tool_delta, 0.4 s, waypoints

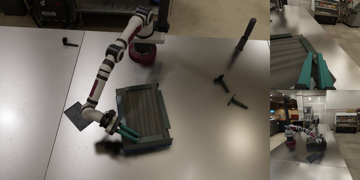R 3 1011 395, 87 34 -37, -37 -6 -93, 13. Camera 1108, 0 84 54, 100 0 0

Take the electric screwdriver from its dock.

R503500499
